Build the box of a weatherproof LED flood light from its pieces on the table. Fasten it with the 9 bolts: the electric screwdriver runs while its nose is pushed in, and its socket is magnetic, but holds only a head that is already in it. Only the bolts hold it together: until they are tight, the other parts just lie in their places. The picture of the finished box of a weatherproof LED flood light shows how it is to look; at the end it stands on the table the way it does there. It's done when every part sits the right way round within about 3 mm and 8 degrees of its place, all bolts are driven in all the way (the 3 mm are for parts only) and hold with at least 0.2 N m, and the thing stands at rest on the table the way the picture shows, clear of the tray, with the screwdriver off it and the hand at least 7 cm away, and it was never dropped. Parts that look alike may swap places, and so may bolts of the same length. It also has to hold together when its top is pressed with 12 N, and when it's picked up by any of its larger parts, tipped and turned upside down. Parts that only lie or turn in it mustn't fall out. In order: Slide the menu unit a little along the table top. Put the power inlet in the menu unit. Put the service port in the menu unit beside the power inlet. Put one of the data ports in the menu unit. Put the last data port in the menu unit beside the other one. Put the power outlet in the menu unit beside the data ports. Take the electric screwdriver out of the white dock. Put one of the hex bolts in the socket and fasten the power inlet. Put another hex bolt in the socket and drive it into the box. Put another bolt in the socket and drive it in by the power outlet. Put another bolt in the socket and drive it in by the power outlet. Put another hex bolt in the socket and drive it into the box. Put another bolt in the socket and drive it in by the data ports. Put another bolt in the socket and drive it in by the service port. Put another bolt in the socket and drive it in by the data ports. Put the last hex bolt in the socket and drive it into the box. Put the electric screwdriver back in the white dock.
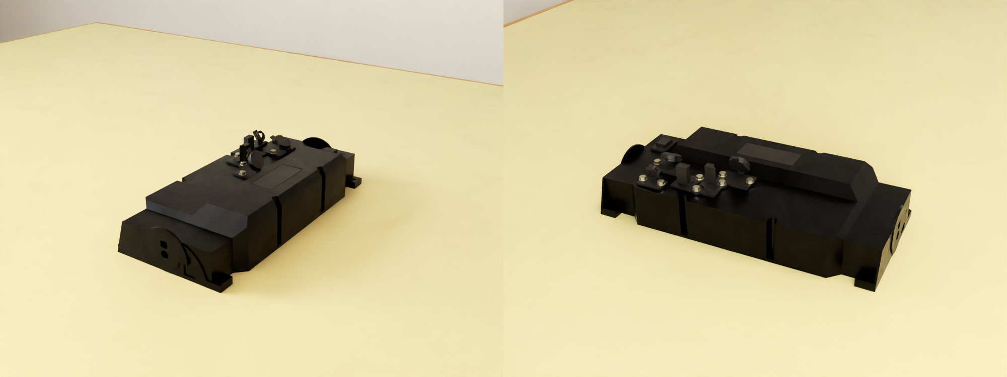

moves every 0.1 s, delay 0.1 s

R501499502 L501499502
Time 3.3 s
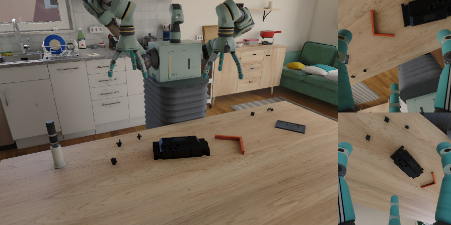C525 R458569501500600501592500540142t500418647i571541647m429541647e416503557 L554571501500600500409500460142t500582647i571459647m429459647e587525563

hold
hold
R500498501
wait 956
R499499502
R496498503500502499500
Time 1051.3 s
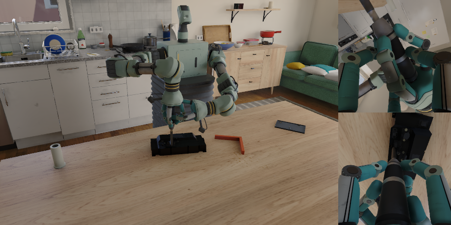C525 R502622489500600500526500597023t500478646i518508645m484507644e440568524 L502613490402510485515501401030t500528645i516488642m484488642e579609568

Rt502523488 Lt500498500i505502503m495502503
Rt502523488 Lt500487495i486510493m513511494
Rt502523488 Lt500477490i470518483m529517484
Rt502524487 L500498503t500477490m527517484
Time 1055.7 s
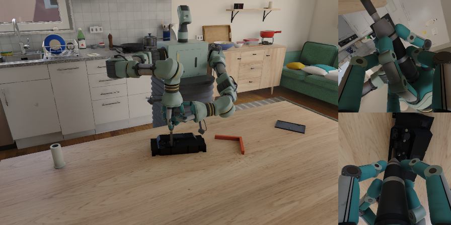C525 R501623488500600500526500597023t500478646i518508645m485507644e440569524 L502615490402510485515500401020t500529645i507490642m492490642e578610568

Rt502523488
R501501502t502523488
Rt502523488
Rt502523488
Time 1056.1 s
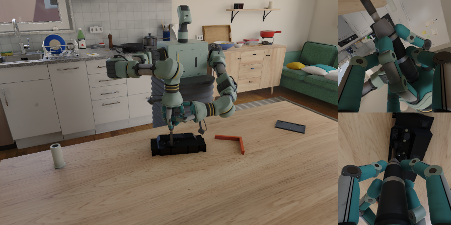C525 R501623488500600500526500597023t500478646i518508645m485507644e440569524 L502615490402510485515500401020t500529645i507490642m492490642e578610568

Rt502523488
Rt502523488
Rt502523488 L500500502
R501501503t502523488
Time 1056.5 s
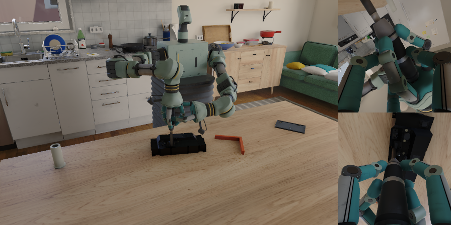C525 R501623488500600500526500597023t500478646i518508645m485507644e440569524 L502615490402510485515501401020t500529645i507490642m492490642e578610568

Rt502523487 L500501502
Rt502523488
Rt502523488
R501501502t502523488i475482482m515489490 Li503521495m499520494
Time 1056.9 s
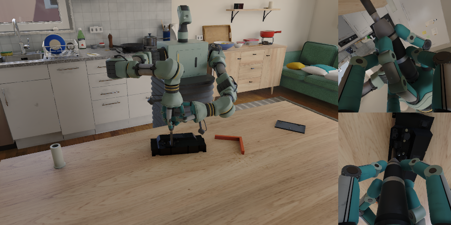C525 R501623488500600500526500597023t500478646i518508645m485507644e440569524 L502615490402510485515500401020t500529645i507490642m492490642e578610568

Rt502523487i476484483m514488490 L499501502i502521494m500521493
Rt502523488i475483483
Rt502523488i474482482
Rt502523488i474482481
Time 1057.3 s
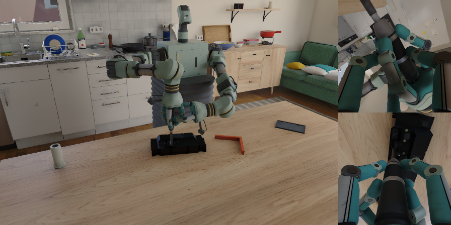C525 R501624488500600500526500597024t500477646i519507645m485507643e440569524 L502615490402510485515500401021t500529645i508490642m491490642e578610568

Rt502523488
Rt502523488i474483482
Rt502523488
Rt502523488
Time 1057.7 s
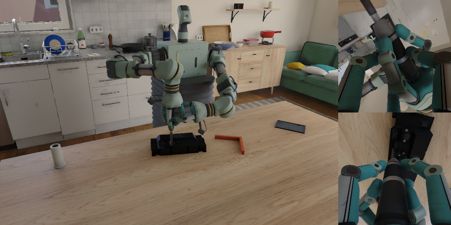C525 R501624488500600500526500597024t500477646i519507645m485507643e440569524 L502615490402510485515500401021t500529645i508490642m491490642e578610568

Rt502523488
Rt502523488m514488490
Rt502523488
Rt502523488
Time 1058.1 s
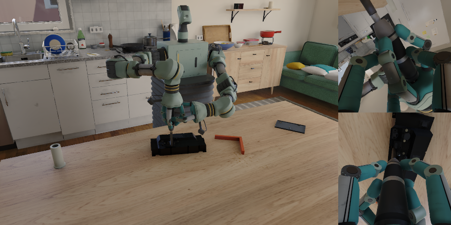C525 R501624488500600500526500597023t500477646i519507645m485507643e440569524 L502615490402510485515500401021t500529645i508490642m491490642e578610568

Rt502523488
Rt502523488
Rt502523488
Rt502523488
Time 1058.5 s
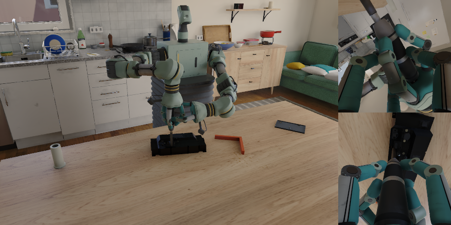C525 R501624488500600500526500597024t500477646i519507645m485507643e440569524 L502615490402510485515500401021t500529645i508490642m491490642e578610568

Rt502523488
Rt502523488
Rt502523488
Rt501520490i477485485m513490492
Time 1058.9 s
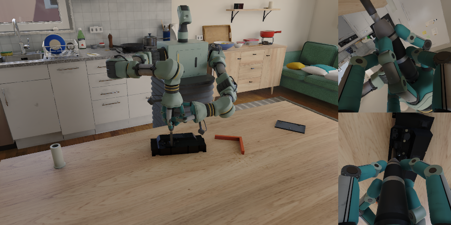C525 R501624488500600500526500597024t500477646i519507645m485507643e440569524 L502615490402510485515500401021t500529645i508490642m491490642e578610568

Rt501509497i490493495m505495497
Rt500499500i501500500m500501500
Rt500498500i502501500m498501500
R501501502t500497500i502501500m497502500
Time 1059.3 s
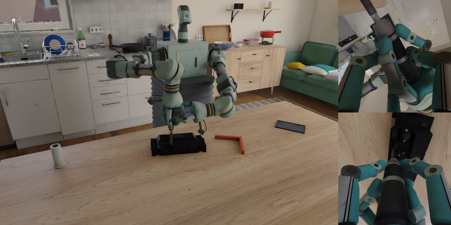C525 R501624489500600500526500597025t500476646i520508646m485507644e440569524 L502615490402510485515500401020t500529645i508490642m491490642e578610568

Rt500497500i502502500m497502500
L500500502
hold
Ri503503500m496503501
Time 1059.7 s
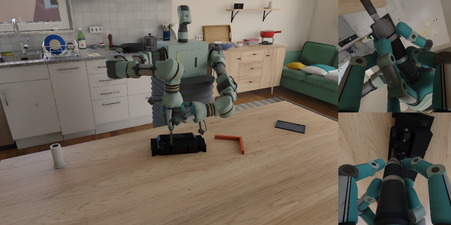C525 R502624489500600500526500597032t500472646i522510646m482509644e440569524 L502615490402510485515500401020t500529645i508490642m491490642e578610568

R500501501i502503500m495504502
R499501500i502504500m495504502
R498501500500500500500t500499500i501503501m496503502
Li503520495
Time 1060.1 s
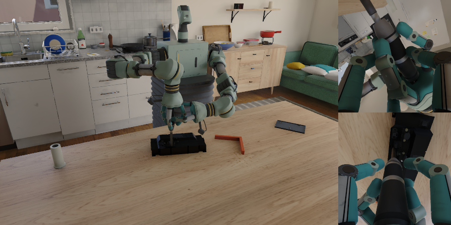C525 R501624488500600500526499597038t500472646i524513646m477512645e440570524 L502615490402510485515500401020t500529645i508490642m491491642e578610568

hold
hold
Rt500506500i494497500m505497500
Rt500511500i490494500m510495500
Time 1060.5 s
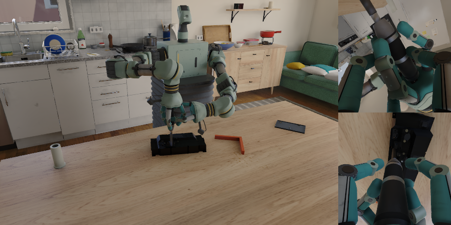C525 R501624488501600500526499597042t500471646i525515647m475514646e440570524 L501615490402510485515500401020t500530645i508491642m491491642e577610568

Rt500507500i494497499m505497500
Rt500506497i490494495m509495496
Rt500514492i482489488m517490489
Rt500523487i473484481m525486482
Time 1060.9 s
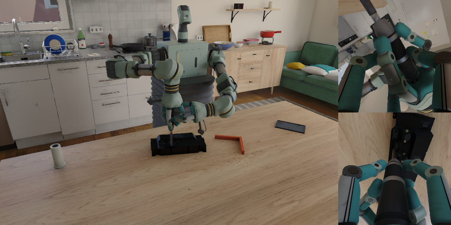C525 R501624488500600500526500597028t500476647i519511647m483510646e440569524 L501615490402510485515500401020t500530645i508491642m491491642e577610568

Rt500522488m522487485
Rt500521489i475485483m521488486
R500499502 L501499502
R500496502i475484483 L501496502
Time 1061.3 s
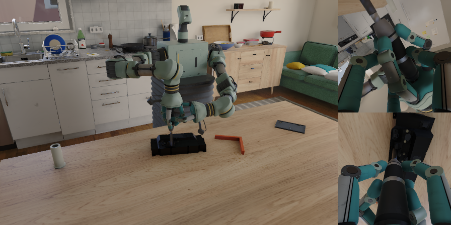C525 R501624488500600500526500597023t500478645i518511645m486508644e440570524 L501615490402510485515500401020t500530645i508491642m491491642e577610568

R500494502m520488486 L501493502
hold
R501496502
hold
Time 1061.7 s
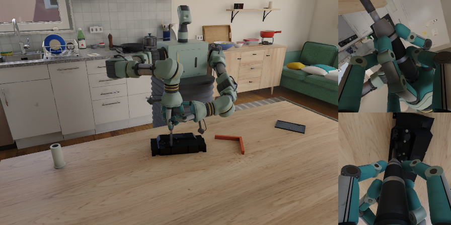C525 R501623488500600500526499597023t500478645i517510645m486508644e440569524 L501614490402510485515501401020t500530645i508490642m491491642e578609568

hold
Ri476484483
hold
hold
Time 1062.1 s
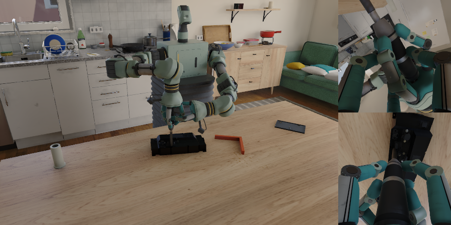C525 R501623488500600501526499597023t500478645i518510645m486508644e440569524 L501614490402510485515501401020t500530645i508490642m491491642e578609568

hold
L501497503t500474489i500516496m502515495
Lt500488496i499505498m502505498
Lt500501500i501500500m499500500
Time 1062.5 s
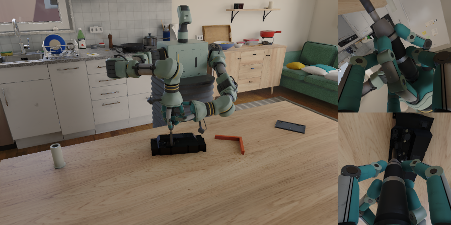C525 R501623488500600501526499597023t500478645i518510645m486508644e440569524 L501614490402510485515501401021t500529645i508490642m491491642e578609568

R500497502i476483483 Lt500502500i502499500m498499500
Lt500503500i503499500m496499500
Lt500503500i504499501m495499501
Rm520487486 Lt500508500i515494502m484494502
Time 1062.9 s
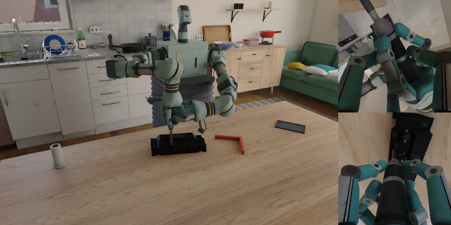C525 R501623488500600501526499597023t500478645i518510645m486508644e440569524 L502614490402510485515501401025t500532645i509489642m491489642e578609568

Lt500507501i520493504m479493504
Lt500503501i516495503m482494503
Lt500498501m491498502
Lt500496501i504500501
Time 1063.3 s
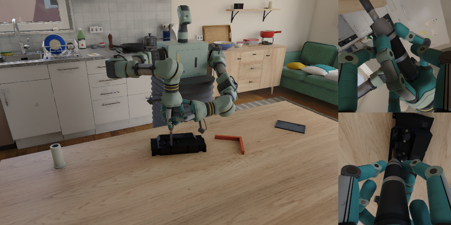C525 R501623488500600500526499597023t500477645i518510645m486508644e440569524 L502614490402510485515501401052t500539646i526483646m473483645e578609568

Lt500497500m498500501
Lm497500501
hold
hold
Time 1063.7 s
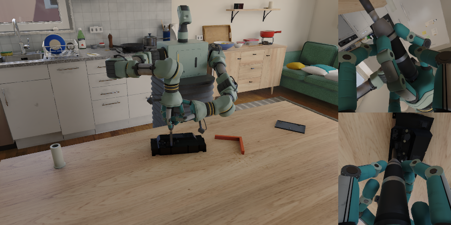C525 R501623488500600501526499597023t500478645i518510645m486508644e440569524 L502614490402510485515501401053t500535647i529483646m471483646e578610568

hold
Ri477482483 Li501499500
hold
Li502499500m497499500
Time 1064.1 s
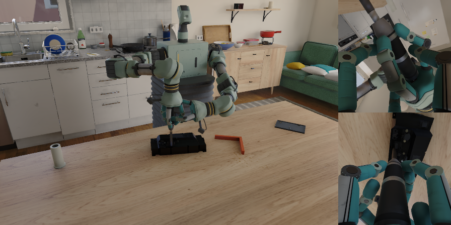C525 R501623488501600501526499597023t500477645i518510645m486508644e440569524 L502614490402510485515501401053t500535646i529483646m470483647e578610568

Li501500500
L501498503
R501498502 L502498503
L506497504
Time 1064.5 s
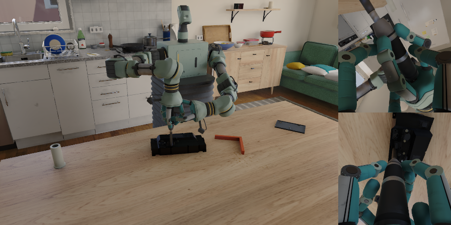C525 R501623488501600501526499597023t500477645i518510645m486508644e440569524 L502614490402510485515501401054t500535646i530482646m470483646e578610568

Rm519487487 L511497505m498499501
L515496505
Rt500522489 L517496506
L522496506
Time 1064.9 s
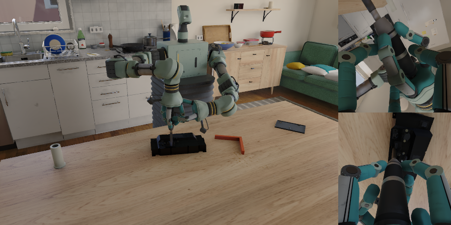C525 R501623488500600501526499597023t500477645i518510645m486508644e440569524 L504614491402510485515500401055t500535646i530483646m469482647e581610568

R500498502 L529495508m501501499
R501498501501500501500 L538495508
R504498499502500503500 L542493509
R508498496505500507500 L544493508
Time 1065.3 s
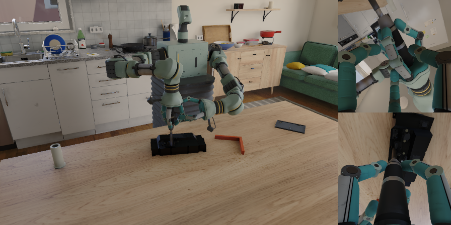C525 R501623488500600501526499597023t500477645i518510645m486508644e440569524 L513613492402510485516501401054t500535646i530483646m469482647e588612570

R511498494507500510500 L543494509
R514499491509500513500 L537495508
R516500490510500515500 L528496508
R517501490511500515500 L517497506
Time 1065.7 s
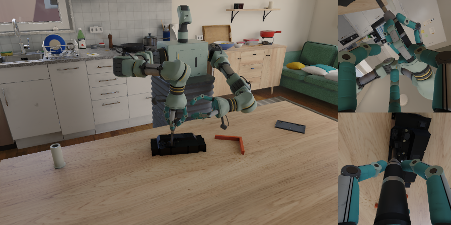C525 R504623486490599508526495596023t500477645i518510645m486508644e451566521 L528611494402510485516501401054t500535646i530483646m469483646e599612573

R516502491510500515500 L509498505
R513502492509500513500
R511501495507500510500
R507498497504500507500t500522488
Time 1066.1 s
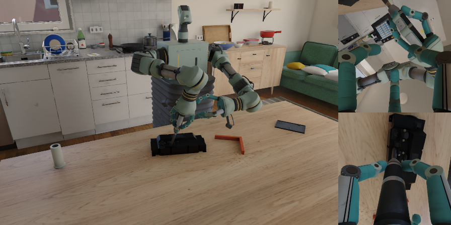C525 R509624483473594521527487595023t500477645i518510645m486508644e472563518 L533611495402510485515501401054t500535646i530483646m469483646e602612574

R505495499
R503490500
R501486501499500499500
R500482503498500498500 L500498502
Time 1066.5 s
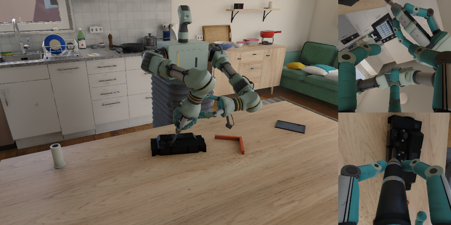C525 R511624481468591524528485595023t500477645i518510645m486508644e481562519 L533611495402510485515501401054t500535646i530483646m469483646e602612574

R497480504497500497500
R497482504497500497500i477482483m518487487
hold
R499494503
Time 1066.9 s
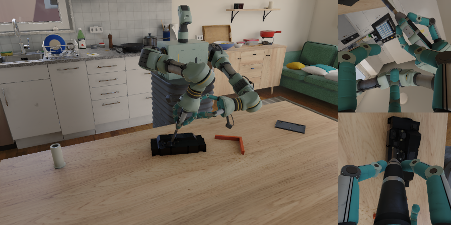C525 R510618481470593522528487595023t500477645i518510645m486508644e477558519 L532611495402510485515501401054t500535646i530483646m469483646e602612574

hold
hold
hold
hold
hold
hold
hold
hold
Rt501523488
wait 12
Rt501523487
Rt501523487
Rt501523487i477481483m517488488
hold
hold
hold
Rt501523487
Rt501523487
Rt501523487
Rt501523487
Rt501523487
Rt501523487
Rt501523487
Rt501523487
Rt501523487
Rt501523487
Rt501523487
Rt501523487
Rt501523487
Rt501523487
Rt501523487
Rt501523487
Rt501523487
Rt501523487
Rt501523487
Rt501523487
Rt501523487
Rt501523487m516487488
Rt501523487
Rt501523487
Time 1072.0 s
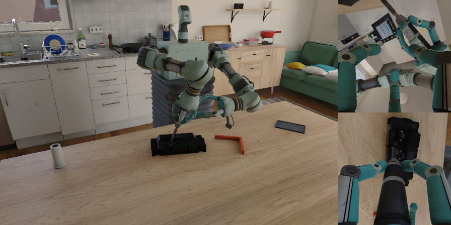C525 R510617482471593521528487595023t500477645i518509645m486507644e476558519 L532611495402510485515501401054t500535646i530483646m469483646e602612574

R501496502500500499500t501523487 L503499503500500499500i499500500m501500500
R501491503t501523487 L509500505500500497500t500496499i495503499m506503499
R504486507500499496500t501523487i478481483 L519501509500499494500t500492498i490506497m510506497
R509482515501498493500t501523487 L533503515501499490500t500490497i487507496m513507496
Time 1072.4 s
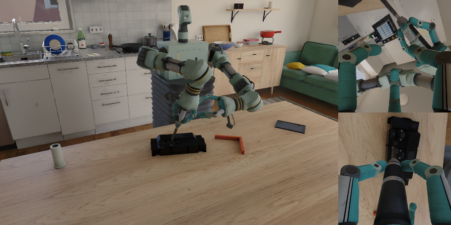C525 R510616482472594522528486595023t500477645i518509645m485507644e476558519 L534611496402512485515501401049t500533646i528484646m472484646e602612574

R517482524501496489500t501523487 L545506519501499487500t500494499i492504498m507504498
R526487534501495485500t501523487 L552508522501499484500t500493499i493504498m507504498e540491518
R533493541501494482500t501523487 L555510523501498482500t500494500i495503499m505503499
R536497544502493481500t501523488m516488489 L555510524501498481500t500504502i507496503m494496503
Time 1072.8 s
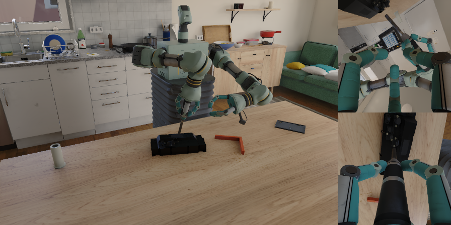C525 R517612490484596521521482596023t500477645i518509645m485507644e470556520 L549615501405527483517499401027t500524644i517490643m482490643e615610579

R537497544501493480500t501523488 L555510524502498481500t500505503i506496504m494496504
R538498544501493480500t501524487 L555511524502499482500t500501501i502499502m498499502
R539498545501494480500t501524487 L555511523502499482500t500494499i493504498m507504498
R539499545500493480500t501523487 L554511524501499482500t500490497i488507495m512507495
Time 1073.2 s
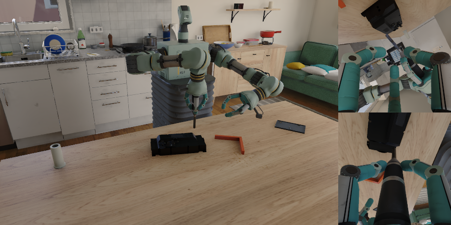C525 R530612504504598522508478597023t500477645i518509645m485507644e463563519 L568619509414548482519497402034t500525646i521488646m479488646e629605587

R538499545500493480500t501523488 L554511524501498481500t500495498i493505497m507504497
R538499545499493480500t501523487e503535498 L554512524501498481500t500494498i493504497m507504497
R538499544499494480500t501524487 L554512523502498481500t500496499i495503499m505503499
R538499544498494480500t501524487 L555513523502498482500t500496499
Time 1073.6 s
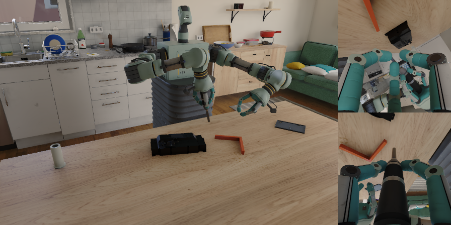C525 R544612519525594522495479598023t500477645i518509645m485507644e462573518 L587624516427565480520493402013t500517643i511494642m489493642e640599596

R536497543498494480500t501524487 L556511522501498482500t500500501i500500501m500500501
R534497542498494481500t501523488 L554511523501498481500t500497500i497502500m502502500
R529498538498495483500t501523488 L553512524501498481500i497502499m503502499
R522499529498496487500t501524487 L552511524501498481500t500496499i496502499
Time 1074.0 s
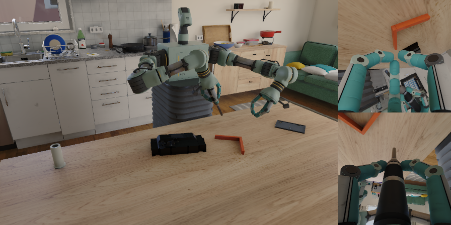C525 R557612534544587522484484597023t500477645i518509645m485507644e465584518 L607629524443580480521490403006t500514643i508495642m492495642e648594604

R513499519499497491500t501524487 L554511524501498482500t500499501i500500501m501500501
R506499511t501524487 L554511523501498482500t500497499i497501499m503501499
Rt501523487 L554511523501498481500i496502499m504502499
Rt501523487 L552511524501498481500t500496499i495503498m505503498
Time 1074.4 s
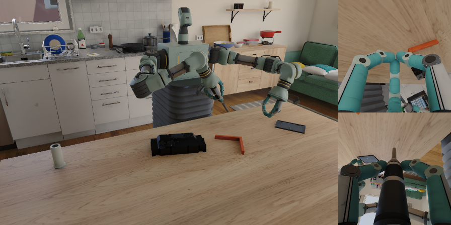C525 R562612540552583523479487597023t500477645i518509645m485507644e467589518 L627634532462590479521487403002t500511643i507496642m493496642e654589613

Rt501524487 L552511524501498481500t500500501i499500500m501500500
Rt501524487 L554511523501497481500t500498500i496502498m504502498
Rt501523487 L554511522501497482500t500497499i495502498m505502498
Rt501523488 L553510521500498482500t500496499
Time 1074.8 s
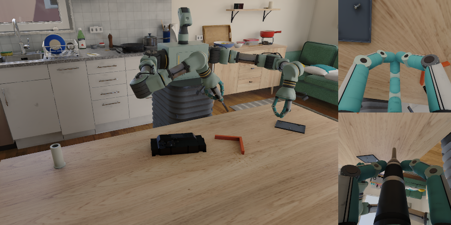C525 R562612540552582523479487597023t500477645i518509645m485507644e467590518 L646639539484597480521483404000t500510643i506497643m493497642e657585621

Rt501523488 L546509518500498484500i494502498
Rt501523487 L535506514500499487500i494503497m506503497
Rt501524487 L522504509500499492500t500496498i493503497
Rt501524487 L510501505500499495500m507503497
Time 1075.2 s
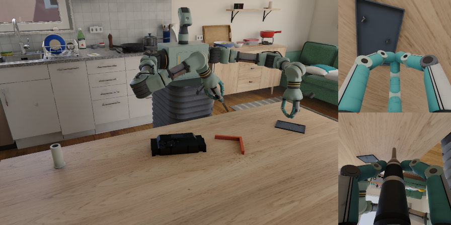C525 R562612540552582523479487597023t500477645i518509645m485507644e467590518 L662642545501598479520480404000t500509644i506497643m494497643e660584628

Rt501523487
Rt501523488 Lt500495498
Rt501523487 L499498501500500500500i493503496
Rt501523487 Lm507503496
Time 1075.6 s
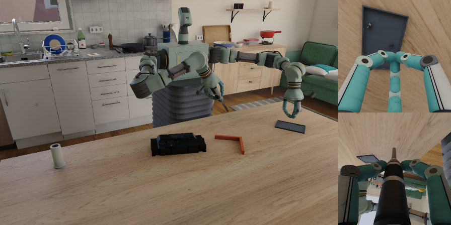C525 R562612540552582523479487597023t500477645i518509645m485507644e467590518 L664643546504598480520479404000t500509644i506497644m494497643e660584629

Rt501523487
Rt501523487i477481483
Rt501523488
Rt501523488
Rt501523488
Rt501523488
Rt501523488
Rt501523488
Rt501523488
Rt501523488m515489490
Rt501523488
Rt501523488
Rt501523488
Rt501523488
Rt501523488
Rt501523488
Rt501523488
Rt501523488
Rt501523488i477480483
Rt501523488
Rt501523488
Rt501523488
Rt501523488
Rt501523488
Rt501523488
Rt501523488
Rt501523488
Rt501523488
Rt501523488
Rt501523488
Rt501523488
Rt501523488
Rt501523488
Rt501523488
Rt501523488
Rt501523488
Rt501523488 Lm507503497
Rt501523488 L499501499t500496498i494503497m506503497
Rt501523488 L499506498t500495498i493503496m507503496
Rt501523488 L499514496i492504496m508504496
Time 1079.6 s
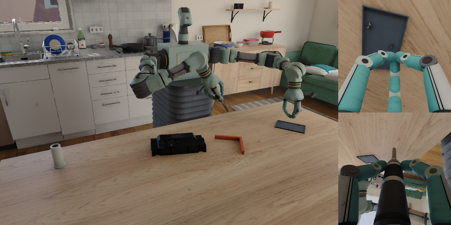C525 R562612540552582523479487597023t500477645i518509645m485507644e467590518 L664643546504598479520479404000t500509644i506497644m494497644e660584629

Rt501523488 L499522495
Rt501523488m514489490 L499527494
Rt501523488 L499527494t500494497
Rt501523488 L499521495t500502502i504497503m496497503
